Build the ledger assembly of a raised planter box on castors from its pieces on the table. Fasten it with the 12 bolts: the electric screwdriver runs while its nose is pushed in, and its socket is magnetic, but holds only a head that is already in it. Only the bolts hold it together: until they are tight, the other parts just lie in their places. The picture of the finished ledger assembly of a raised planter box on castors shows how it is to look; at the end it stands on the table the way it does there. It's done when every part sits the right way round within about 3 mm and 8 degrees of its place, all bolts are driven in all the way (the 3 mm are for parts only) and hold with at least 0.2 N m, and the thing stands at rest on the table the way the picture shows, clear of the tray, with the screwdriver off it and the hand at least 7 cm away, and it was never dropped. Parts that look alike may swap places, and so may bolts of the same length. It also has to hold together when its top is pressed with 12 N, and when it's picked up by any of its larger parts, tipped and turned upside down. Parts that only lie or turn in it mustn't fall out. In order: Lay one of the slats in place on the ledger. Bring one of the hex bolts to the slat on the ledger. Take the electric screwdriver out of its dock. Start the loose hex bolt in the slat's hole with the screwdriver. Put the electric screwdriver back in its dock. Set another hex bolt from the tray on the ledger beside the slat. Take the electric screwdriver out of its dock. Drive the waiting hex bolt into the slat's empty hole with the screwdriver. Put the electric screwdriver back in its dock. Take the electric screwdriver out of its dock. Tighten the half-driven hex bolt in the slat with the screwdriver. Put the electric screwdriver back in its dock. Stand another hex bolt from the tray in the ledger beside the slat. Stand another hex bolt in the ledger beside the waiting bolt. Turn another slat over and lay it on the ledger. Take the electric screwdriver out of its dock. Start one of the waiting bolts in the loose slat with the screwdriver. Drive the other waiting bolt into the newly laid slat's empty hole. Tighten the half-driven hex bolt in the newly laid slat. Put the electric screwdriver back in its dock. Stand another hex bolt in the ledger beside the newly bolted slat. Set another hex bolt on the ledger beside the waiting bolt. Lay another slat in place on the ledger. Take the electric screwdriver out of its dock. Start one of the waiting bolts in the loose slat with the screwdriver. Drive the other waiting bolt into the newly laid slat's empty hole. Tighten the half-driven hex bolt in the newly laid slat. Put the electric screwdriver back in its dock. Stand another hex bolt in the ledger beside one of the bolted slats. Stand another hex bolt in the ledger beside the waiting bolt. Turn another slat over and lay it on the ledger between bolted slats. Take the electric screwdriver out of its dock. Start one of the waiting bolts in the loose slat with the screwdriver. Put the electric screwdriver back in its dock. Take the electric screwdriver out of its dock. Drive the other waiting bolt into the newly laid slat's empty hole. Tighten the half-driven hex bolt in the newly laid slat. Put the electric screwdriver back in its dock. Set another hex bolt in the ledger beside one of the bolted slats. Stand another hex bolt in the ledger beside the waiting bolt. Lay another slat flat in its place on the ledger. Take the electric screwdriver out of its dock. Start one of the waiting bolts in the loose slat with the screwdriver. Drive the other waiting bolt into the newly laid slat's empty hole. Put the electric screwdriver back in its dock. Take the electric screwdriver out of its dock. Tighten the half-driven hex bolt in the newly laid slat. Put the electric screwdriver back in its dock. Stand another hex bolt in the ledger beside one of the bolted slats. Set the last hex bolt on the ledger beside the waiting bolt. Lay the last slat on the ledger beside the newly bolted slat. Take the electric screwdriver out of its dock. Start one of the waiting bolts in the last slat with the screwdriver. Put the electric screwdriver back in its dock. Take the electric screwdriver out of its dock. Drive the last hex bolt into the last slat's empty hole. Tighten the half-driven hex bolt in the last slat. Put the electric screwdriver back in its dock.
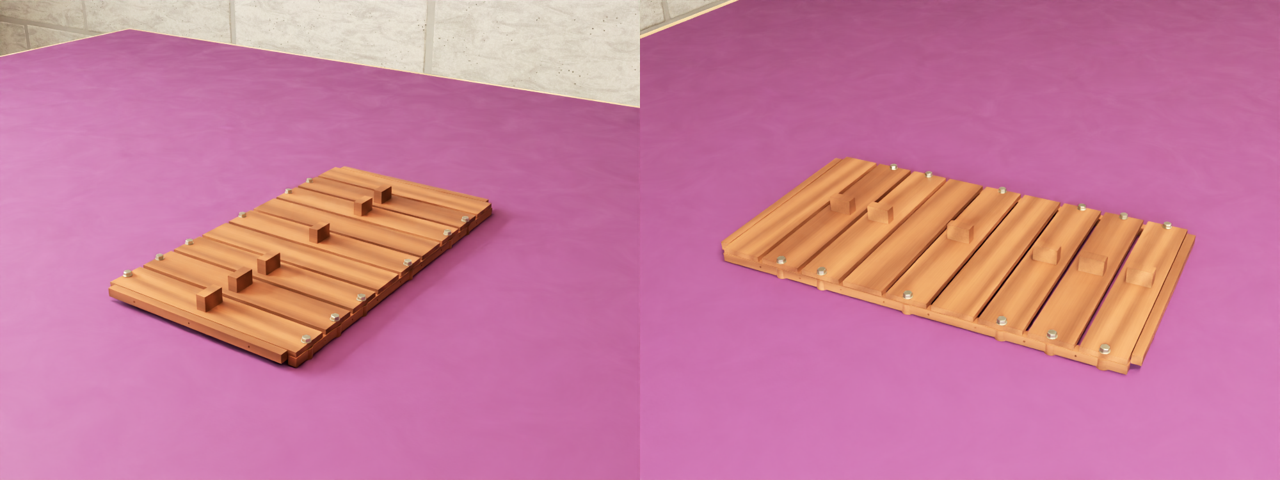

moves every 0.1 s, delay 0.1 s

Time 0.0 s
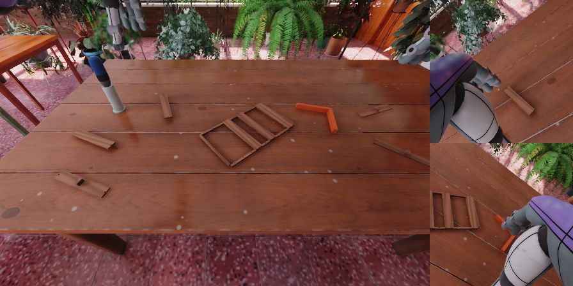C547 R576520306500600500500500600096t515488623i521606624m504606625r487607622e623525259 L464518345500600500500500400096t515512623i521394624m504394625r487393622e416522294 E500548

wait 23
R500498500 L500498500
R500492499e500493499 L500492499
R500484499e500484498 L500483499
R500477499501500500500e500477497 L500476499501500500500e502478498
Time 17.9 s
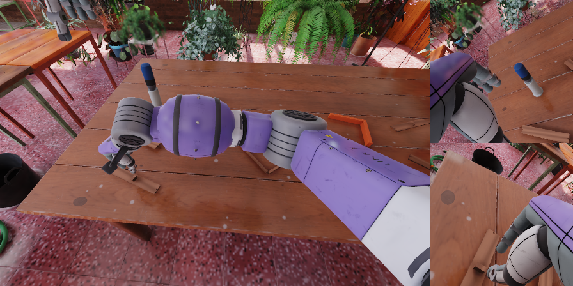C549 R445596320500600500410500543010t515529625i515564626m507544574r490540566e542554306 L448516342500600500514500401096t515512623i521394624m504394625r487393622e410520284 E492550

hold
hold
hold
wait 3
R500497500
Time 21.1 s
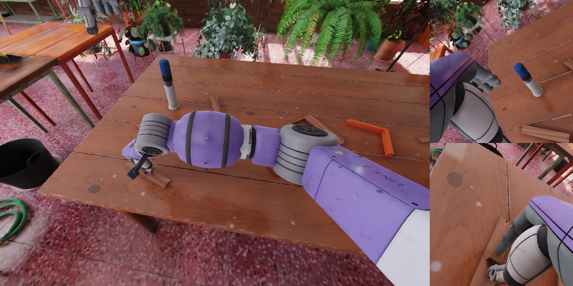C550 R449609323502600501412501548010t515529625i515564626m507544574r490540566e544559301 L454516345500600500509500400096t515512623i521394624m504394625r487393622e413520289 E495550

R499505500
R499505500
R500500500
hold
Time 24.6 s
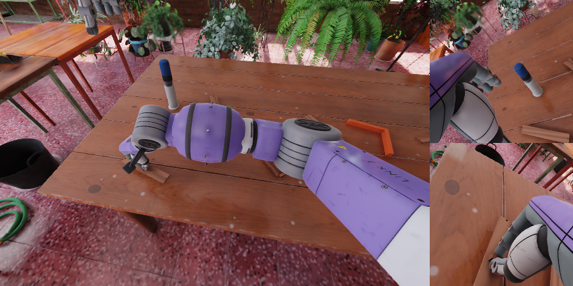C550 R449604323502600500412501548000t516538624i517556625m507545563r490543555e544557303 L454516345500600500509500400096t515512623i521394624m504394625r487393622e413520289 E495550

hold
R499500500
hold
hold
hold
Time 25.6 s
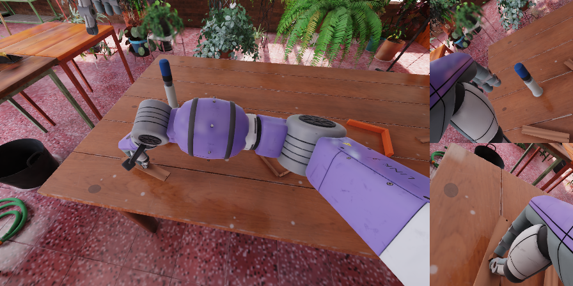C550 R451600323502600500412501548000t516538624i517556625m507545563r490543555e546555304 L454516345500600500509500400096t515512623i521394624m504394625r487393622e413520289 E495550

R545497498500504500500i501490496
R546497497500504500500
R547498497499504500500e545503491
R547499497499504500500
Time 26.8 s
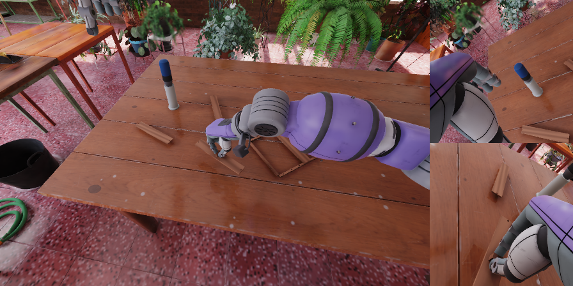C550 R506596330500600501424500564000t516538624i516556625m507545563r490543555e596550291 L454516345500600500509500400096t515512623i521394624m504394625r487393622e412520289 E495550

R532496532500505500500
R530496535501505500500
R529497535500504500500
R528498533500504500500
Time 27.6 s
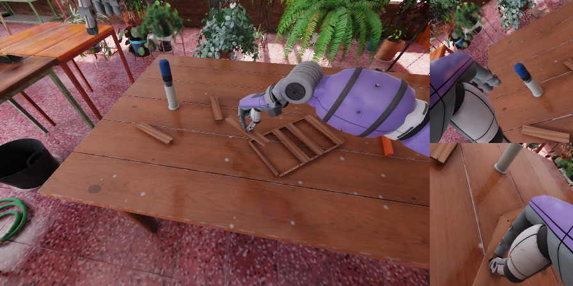C550 R530593355500600500432500574000t516538624i516556625m507545563r490543555e602544288 L454516345500600500509500400096t515512623i521394624m504394625r487393622e412520289 E495550

hold
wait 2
B501499495
B506494482
B511488464
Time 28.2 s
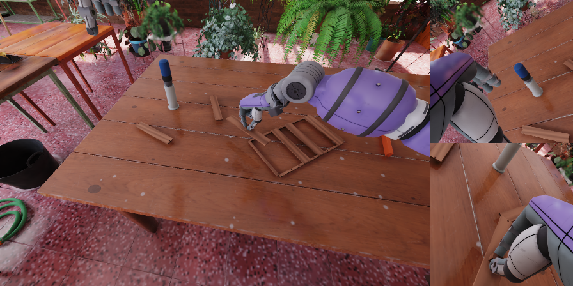C550 R530593355500600500432500574000t516538624i516556625m507545563r490543555e603544288 L454516345500600500509500400096t515512623i521394624m504394625r487393622e413520289 E495550

R502501502 B516483449
B518481440
B518481441
B516483447
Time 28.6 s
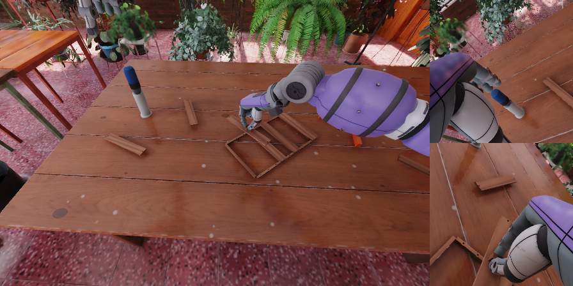C550 R530593355500600500432500574000t516538624i516556625m507545563r490543555e602544288 L454517345500600500509500400096t515512623i521394624m504394625r487393622e412520289 E495550

B512487460
B507493478
hold
hold
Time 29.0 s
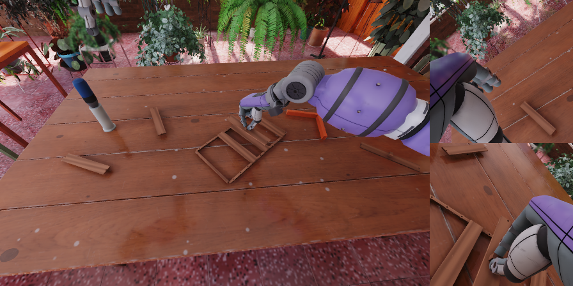C550 R530593355500600500432500574000t516538624i516556625m507545563r490543555e602544288 L454517345500600500509500400096t515512623i521394624m504394625r487393622e412520288 E495550

hold
hold
hold
hold
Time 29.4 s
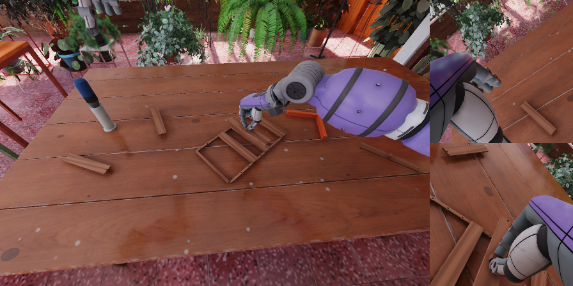C550 R530593355500600500432500574000t516538624i516556625m507545563r490543555e603544288 L454516345500600500509500400096t515512623i521394624m504394625r487393622e413520289 E495550

hold
hold
hold
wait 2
Re501496501
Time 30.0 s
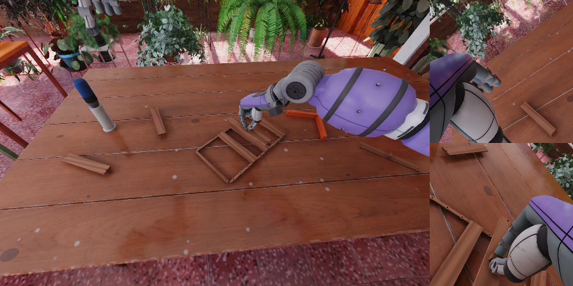C550 R530593355500600500432500574000t516538624i516556625m507545563r490543555e602544288 L454516345500600500509500400096t515512623i521394624m504394625r487393622e412520289 E495550

Re502488503
Re502481504
Re502478504
Re501478504
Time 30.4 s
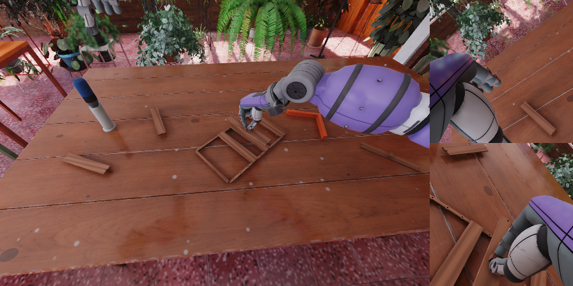C550 R530593355500600500432500574000t516538624i516556625m507545563r490543555e603540289 L454516345500600500509500400096t515512623i521394624m504394625r487393622e413520289 E495550

Re500479504
Re499478504
Re498480504
hold
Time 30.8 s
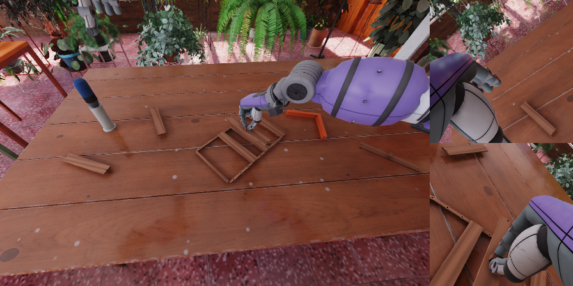C550 R530593355500600501432500574000t516538624i516556625m507545563r490543555e603531291 L454516345500600500509500400096t515512623i521394624m504394625r487393622e412520289 E495550

hold
hold
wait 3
R500498500t501507498i501492498
R501494499t501506498i501493498
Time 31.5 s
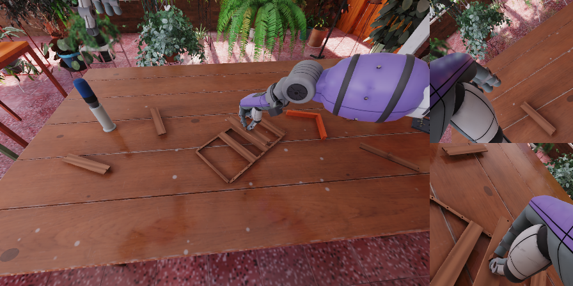C550 R530593355500600500432500574000t516538624i516556625m507545563r490543555e603528291 L454517345500600500509500400096t515512623i521394624m504394625r487393622e412520289 E495550

R501502499t501505499i501494498
R500520500r500500501
R500531500t501505499i501495498m500500501e495510503
R501528499
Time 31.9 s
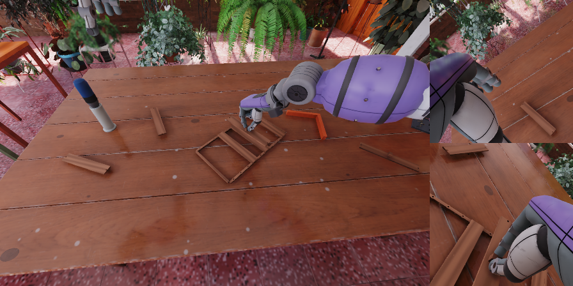C550 R530594355500600501432500574000t516537624i516556625m507545563r490543555e603529292 L454516345500600500509500400096t515512623i521394624m504394625r487393622e412520289 E495550

R501518499500500500500i500496498m500499502r500500501
hold
R500502500t500504499i501496499r500499501
R500500500r500499501
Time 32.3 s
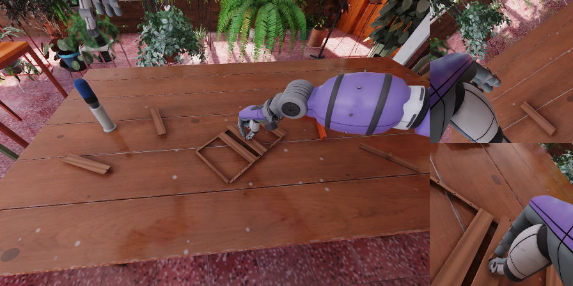C550 R530604355500600500432500574000t516537624i516556625m507545564r490543557e602532292 L454517345500600500509500400096t515512623i521394624m504394625r487393622e412521289 E495550

Rm500500501
Ri500495499r500500501
hold
Rt500505498
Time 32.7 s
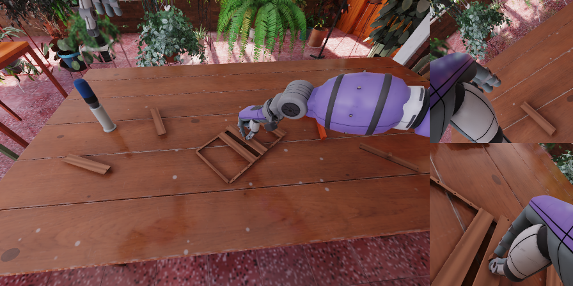C550 R530604355500600500432500574000t516537624i517557625m507544565r490542558e602532292 L454517345500600500509500400096t515512623i521394624m504394625r487393622e412521289 E495550

Ri501494498
hold
Rt501505499
hold
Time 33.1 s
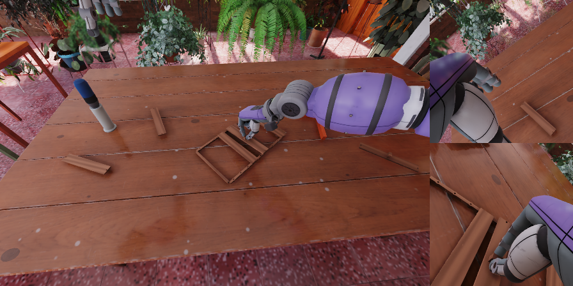C550 R530604355500600500432500574000t515537624i516556625m507544566r490542558e602532292 L454517345500600500509500400096t515512623i521394624m504394625r487393622e412521289 E495550

Rt501506499
R499501500
R497502499500499499500
R495502499501498499500
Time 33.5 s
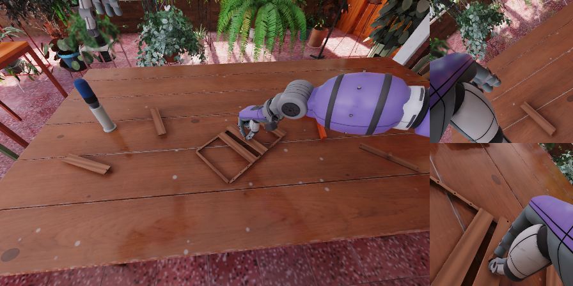C550 R530604355500600500432500574000t516537624i516556625m507544566r490542558e601532292 L454517345500600500509500400096t515512623i521394624m504394625r487393622e412521289 E495550

R495502500
R497504500
R499505500
R500506500
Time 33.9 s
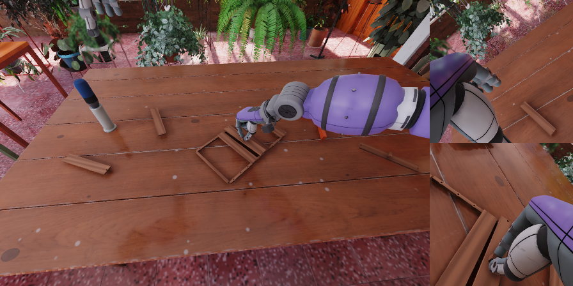C550 R529606355501600501431500572000t516537625i516556625m507544566r490542558e600533293 L454517345500600500509500400096t515512623i521394624m504394625r487393622e412521289 E495550

R500505500
R500504500
hold
hold
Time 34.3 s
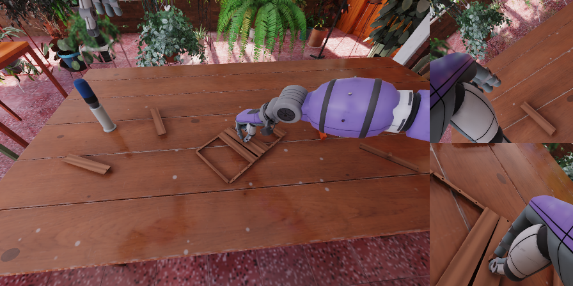C550 R529608355501600501431500572000t516537625i516556625m507544566r490542558e600534293 L454517345500600500509500400096t515512623i521394624m504394625r487393622e412521289 E495550

hold
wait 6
R500500500501501501500
R500500500502501501500
R500500500502501501500
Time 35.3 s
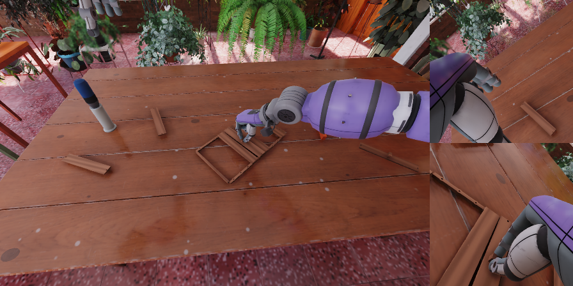C550 R529608355500600502432499573000t516537625i516556625m507544566r490542558e600534293 L454517345500600500509500400096t515512623i521394624m504394625r487393622e412521289 E495550

hold
hold
hold
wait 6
R501501500502500501500
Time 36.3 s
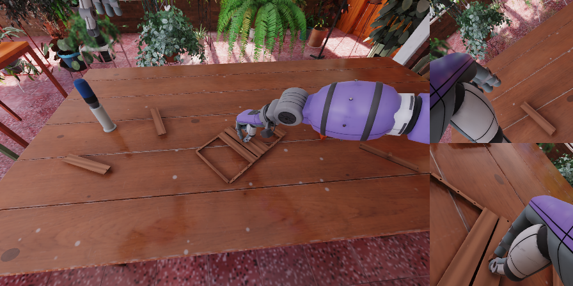C550 R528608355500600503432497573000t516537625i516556625m507544566r490542558e601535292 L454517345500600500509500400096t515512623i521394624m504394625r487393622e412521289 E495550

R502501500503499501500
R502501499
R501501499501500500500
hold
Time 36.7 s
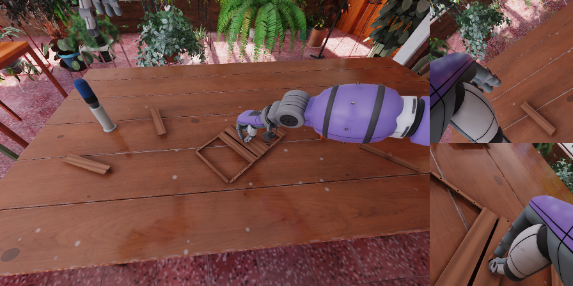C550 R529608355499600506432495573000t516537625i516556625m507544566r490542558e602535291 L454517345500600500509500400096t515512623i521394624m504394625r487393622e412521289 E495550

hold
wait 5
R501500500501500501500
R501500500502499501500
R501500500
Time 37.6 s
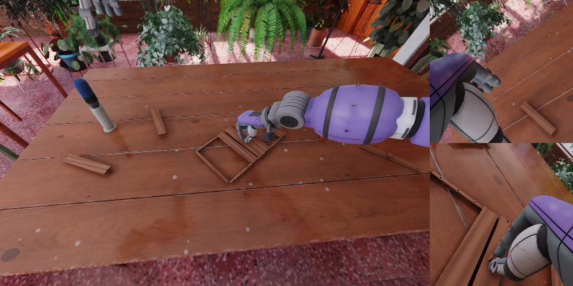C550 R529608355499600507432494573000t516537625i516556625m507544566r490542558e602536291 L454517345500600500509500400096t515512623i521394624m504394625r487393622e412521289 E495550

hold
R500501500
R500502500
R500503500
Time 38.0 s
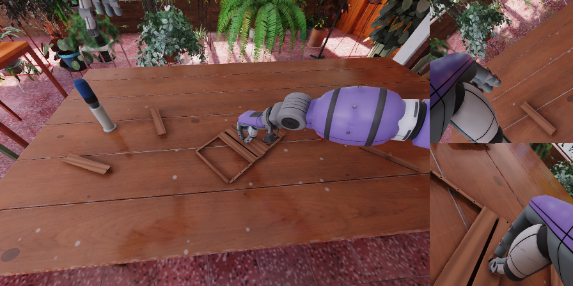C550 R529608355498600508431493572000t516537625i516556625m507544566r490542558e603536291 L454517345500600500509500400096t515512623i521394624m504394625r487393622e412521289 E495550

R500504500t500505498i501495498
Rt500502499i500498499
R500502500t500499500i500501500
Rt500495501i499504501m500500501r500500501
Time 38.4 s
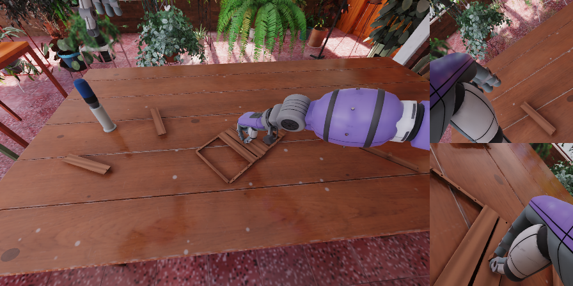C550 R529610355498600508431493572000t516539624i516554624m507544566r490542558e602537291 L454517345500600500509500400096t515512623i521394624m504394625r487393622e412521289 E495550

Rt500495501i499504501
Rm500500502r500499502
Ri500501500
Rt500495501i500502500
R500500500t500494501
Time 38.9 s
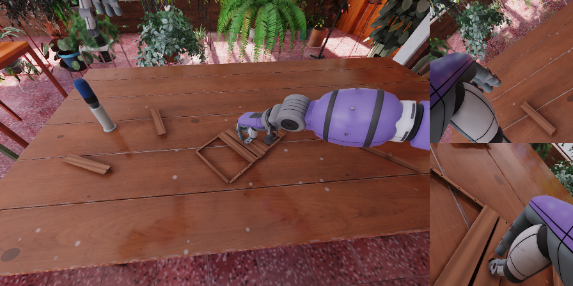C550 R529610355498600508431493572000t516536624i516559625m507544568r490541560e602537291 L454517345500600500509500400096t515512623i521394624m504394625r487393622e412521289 E495550

Rt500493501
Rt500497500
R500500500t500495500i500502500m500499503r500500502
R500499500t500496500i500501500m499499504r500499503
R500493500t499494500i499503500m499500504r500499504
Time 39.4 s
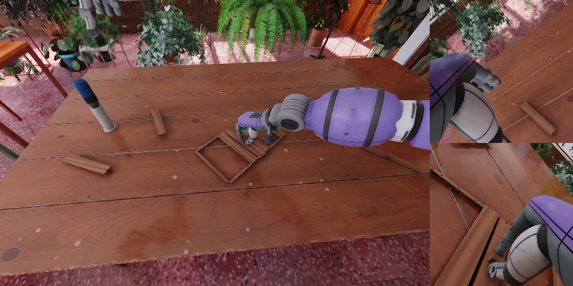C550 R529609355498600508431493572006t515531624i516561625m507544570r490541562e602537291 L454517345500600500509500400096t515512623i521394624m504394625r487393622e412521289 E495550

R501484500m499500503
R501480500t500499500m500500502r500500502
R501482500t500502500i500501500
R500487501m500500501r500500501
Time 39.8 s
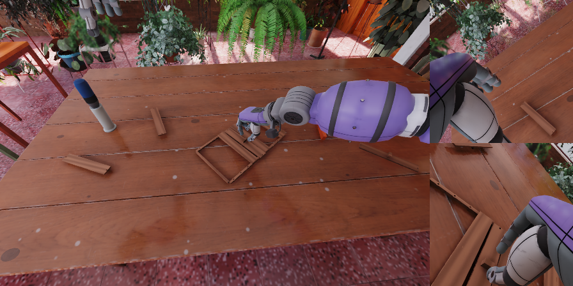C550 R530603355498600508431493572011t515527624i515564625m506543573r490540565e604534290 L454517345500600500509500400096t515512623i521394624m504394625r487393622e412521289 E495550

R500494500
hold
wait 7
R500502500
R500504500499500500500
